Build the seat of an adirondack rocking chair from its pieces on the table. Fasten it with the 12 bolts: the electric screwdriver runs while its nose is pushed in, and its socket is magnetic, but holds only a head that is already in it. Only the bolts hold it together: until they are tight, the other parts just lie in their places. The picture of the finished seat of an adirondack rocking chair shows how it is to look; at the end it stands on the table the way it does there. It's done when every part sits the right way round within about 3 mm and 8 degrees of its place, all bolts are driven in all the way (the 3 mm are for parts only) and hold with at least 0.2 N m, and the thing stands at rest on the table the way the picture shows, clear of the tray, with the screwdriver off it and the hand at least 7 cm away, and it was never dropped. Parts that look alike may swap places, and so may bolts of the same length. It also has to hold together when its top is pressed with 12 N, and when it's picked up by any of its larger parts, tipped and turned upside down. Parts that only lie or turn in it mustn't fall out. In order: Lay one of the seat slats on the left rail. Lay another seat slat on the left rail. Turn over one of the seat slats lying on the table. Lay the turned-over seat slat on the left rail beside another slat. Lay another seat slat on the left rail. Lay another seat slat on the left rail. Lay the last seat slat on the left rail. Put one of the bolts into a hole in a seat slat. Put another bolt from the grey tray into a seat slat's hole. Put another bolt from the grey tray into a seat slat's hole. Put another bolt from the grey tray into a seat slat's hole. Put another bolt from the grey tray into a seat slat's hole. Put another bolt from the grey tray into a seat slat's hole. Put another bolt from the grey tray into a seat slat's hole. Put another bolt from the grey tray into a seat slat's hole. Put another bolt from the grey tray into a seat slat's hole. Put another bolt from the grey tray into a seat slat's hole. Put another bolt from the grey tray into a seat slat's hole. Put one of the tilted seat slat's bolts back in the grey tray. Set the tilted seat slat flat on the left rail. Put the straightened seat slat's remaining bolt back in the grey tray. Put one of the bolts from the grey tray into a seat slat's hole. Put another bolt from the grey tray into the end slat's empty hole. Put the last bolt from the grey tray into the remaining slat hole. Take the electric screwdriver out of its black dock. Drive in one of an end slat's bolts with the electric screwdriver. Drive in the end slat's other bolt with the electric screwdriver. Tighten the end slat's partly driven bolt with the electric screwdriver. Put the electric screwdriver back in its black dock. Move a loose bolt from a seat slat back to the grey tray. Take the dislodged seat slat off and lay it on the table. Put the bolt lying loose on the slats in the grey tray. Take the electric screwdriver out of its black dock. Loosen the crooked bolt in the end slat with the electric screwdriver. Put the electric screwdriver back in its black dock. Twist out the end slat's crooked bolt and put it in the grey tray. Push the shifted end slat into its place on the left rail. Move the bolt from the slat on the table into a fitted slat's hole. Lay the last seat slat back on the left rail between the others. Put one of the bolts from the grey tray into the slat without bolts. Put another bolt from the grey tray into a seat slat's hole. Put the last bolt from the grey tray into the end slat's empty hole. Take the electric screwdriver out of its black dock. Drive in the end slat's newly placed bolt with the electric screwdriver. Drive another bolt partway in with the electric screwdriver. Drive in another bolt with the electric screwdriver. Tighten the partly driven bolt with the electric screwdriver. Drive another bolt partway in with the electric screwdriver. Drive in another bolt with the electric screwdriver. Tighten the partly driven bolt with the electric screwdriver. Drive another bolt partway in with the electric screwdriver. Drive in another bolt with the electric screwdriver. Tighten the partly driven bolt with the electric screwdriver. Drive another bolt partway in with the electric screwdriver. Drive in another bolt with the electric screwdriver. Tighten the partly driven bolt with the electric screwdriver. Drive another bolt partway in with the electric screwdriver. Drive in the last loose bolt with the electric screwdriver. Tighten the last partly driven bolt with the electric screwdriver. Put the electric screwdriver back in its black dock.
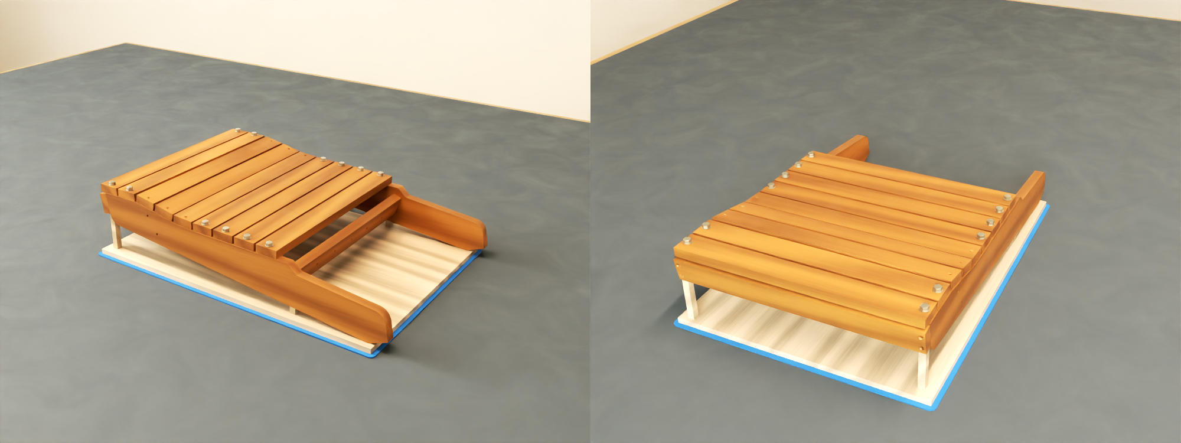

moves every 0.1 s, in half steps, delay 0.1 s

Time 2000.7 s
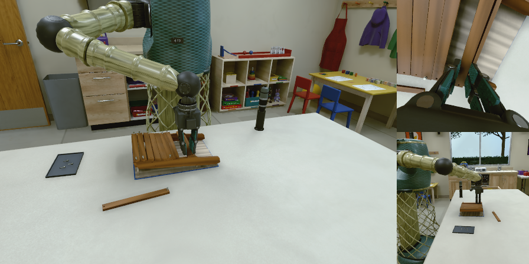C526 R492609447501600500596499529020e379518475

R500504502
hold
R500504502
hold
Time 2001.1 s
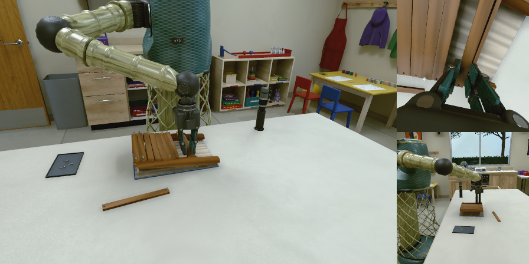C526 R492609447501600500596499529020e379518475

hold
R498506502
hold
hold
hold
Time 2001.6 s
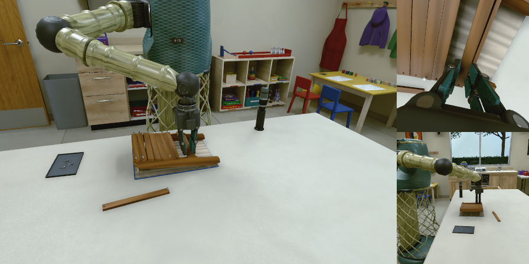C526 R492609447502600500596498529020e379518475

hold
hold
hold
hold
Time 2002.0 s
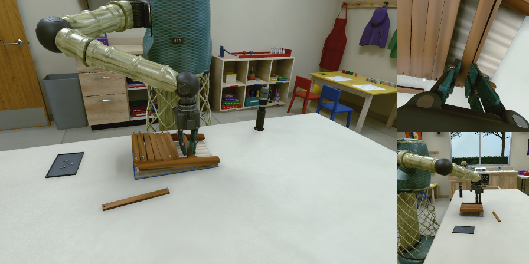C526 R492610447502600500596498529021e379518475

hold
hold
hold
hold
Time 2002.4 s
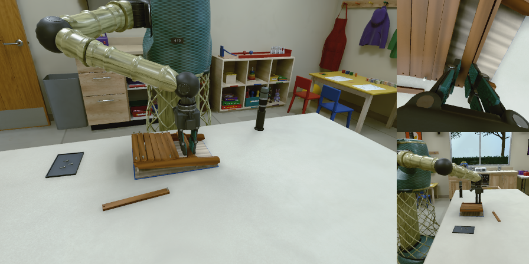C526 R492610447502600500596498529020e379518475

hold
hold
hold
hold
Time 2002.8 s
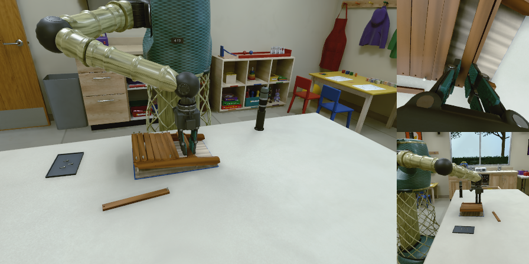C526 R492610447502600500596498529020e379518475

hold
hold
hold
hold
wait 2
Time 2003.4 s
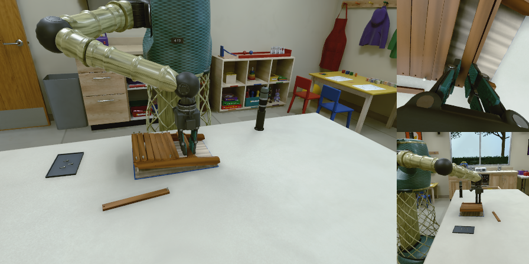C526 R492610447502600500596498529020e379518475

hold
hold
hold
hold
hold
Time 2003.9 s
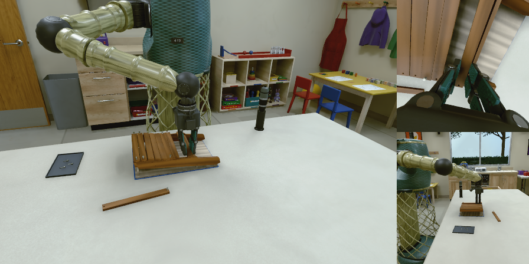C526 R492610447502600500596498529020e379518475

hold
hold
hold
R498502500
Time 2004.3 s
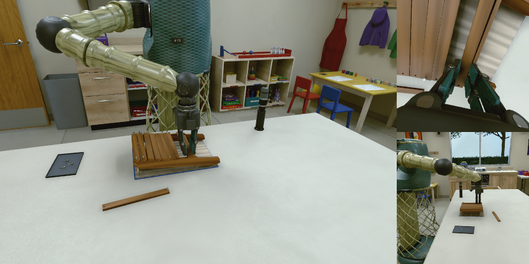C526 R492610447502600500596498529020e379518475

hold
hold
hold
hold
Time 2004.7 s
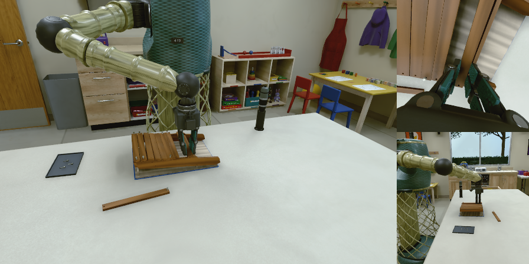C526 R492610447502600500596498529020e379518475

hold
hold
hold
hold
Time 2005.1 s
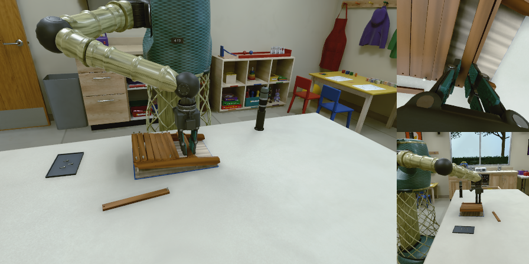C526 R492610447502600501596498529020e379518475

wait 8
R498500500
hold
R498498500
hold
hold
hold
hold
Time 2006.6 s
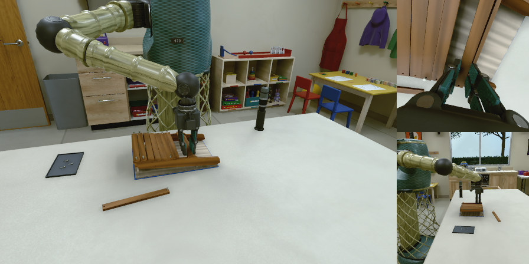C526 R492610447502600501596498529020e379518475

hold
hold
hold
hold
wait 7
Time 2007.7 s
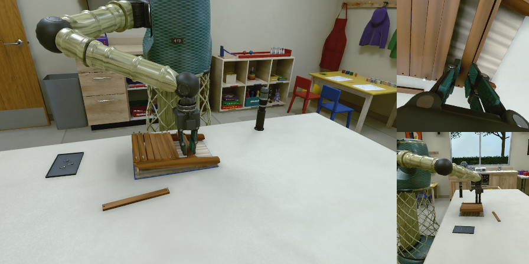C526 R492610447502600501596498529020e379518475

hold
hold
hold
hold
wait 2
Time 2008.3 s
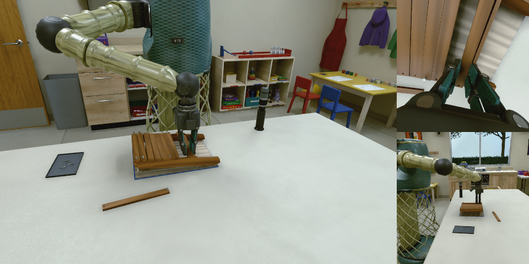C526 R492610447502600501596498529020e379518475

hold
hold
hold
hold
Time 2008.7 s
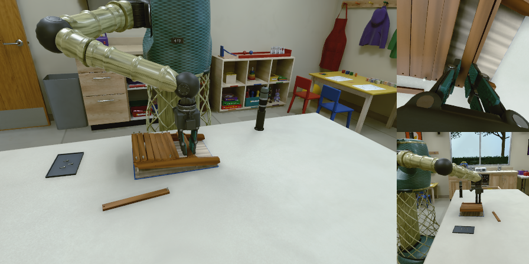C526 R492610447502600501596498529020e379518475

hold
hold
hold
R498498500500502502500
hold
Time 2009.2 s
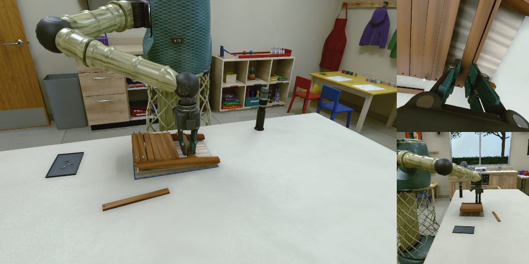C526 R492610447502600501596498529020e379518475

R496500500
R494500498500504500500
hold
hold
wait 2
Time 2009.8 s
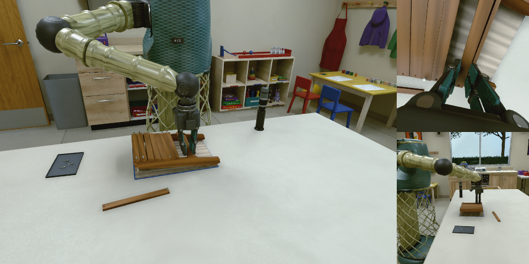C526 R492610447502600501596498528020e379518475

hold
hold
hold
hold
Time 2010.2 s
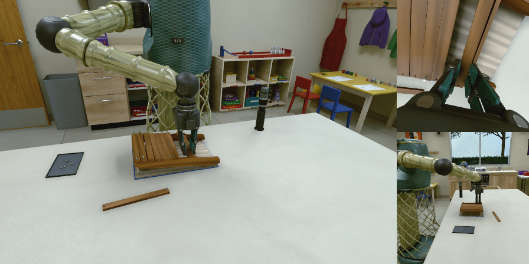C526 R492610447502600501596498528020e379518475

hold
hold
hold
hold
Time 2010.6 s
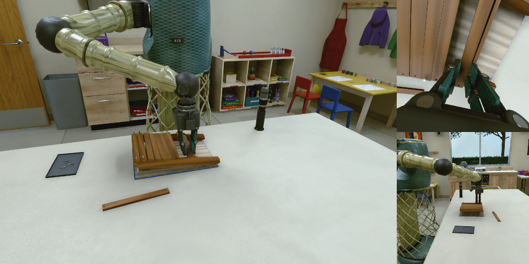C526 R492610447502600501596498528020e378518475

hold
hold
hold
hold
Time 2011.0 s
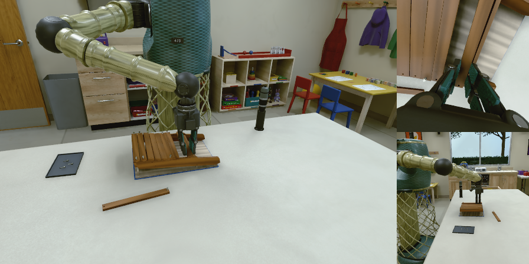C526 R492610447502600501596498528020e378518475

hold
hold
hold
hold
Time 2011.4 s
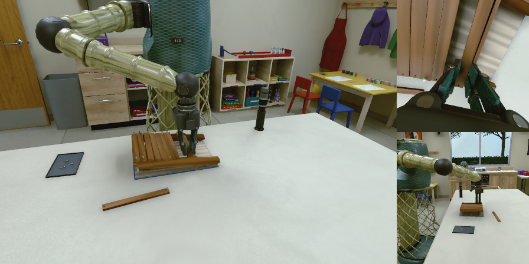C526 R492610447502600501596498528020e378518475

hold
hold
hold
hold
hold
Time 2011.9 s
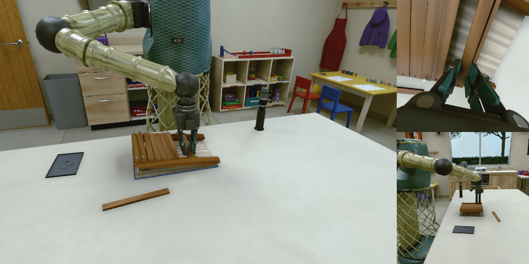C526 R492610447502600501596498528020e378518475

hold
hold
hold
hold
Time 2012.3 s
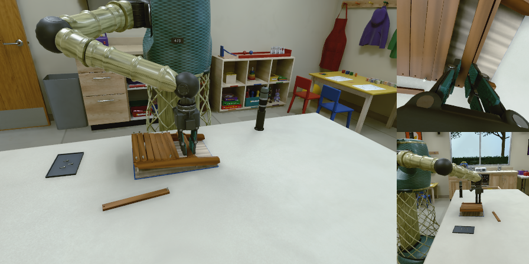C526 R492610447502600501596498528020e378518475

hold
hold
hold
hold
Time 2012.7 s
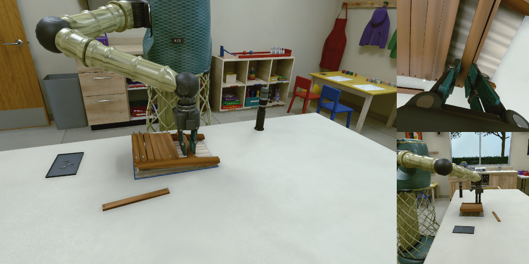C526 R492610447502600501596498528020e378518475

hold
hold
hold
hold
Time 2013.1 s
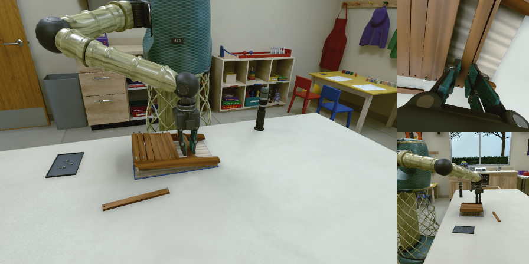C526 R492610447502600501596498528020e378518475

hold
hold
hold
hold
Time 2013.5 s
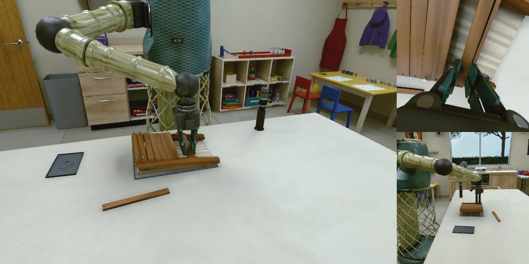C526 R492610447502600501596498528020e378518475

hold
hold
hold
hold
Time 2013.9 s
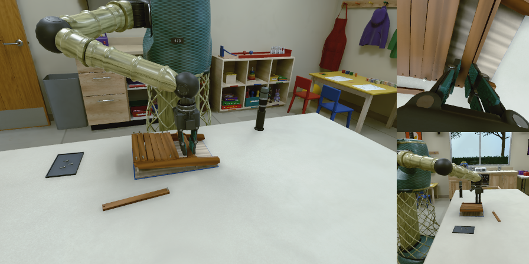C526 R492610447502600501596498528020e378518475

hold
R494500498
R492502498
hold
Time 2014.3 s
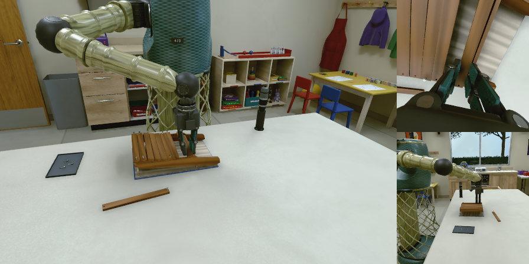C526 R492610447502600501596498528020e378518475

hold
R490502499
hold
hold
